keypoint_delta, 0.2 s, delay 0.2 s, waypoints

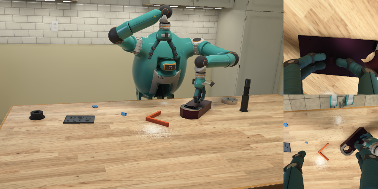R 124 219 1516, 0 100 0, 97 0 26, 126, tips 0 -75 146, 12 74 147, -12 74 147. L 348 476 1536, 4 100 3, -51 5 -86, 22, tips 0 20 129, 12 -19 130, -12 -19 130. Base. Camera 527, 1 28 96, 100 -4 0

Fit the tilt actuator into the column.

L500460501498500494502500502t500501501i500499500m500500500 B500500500
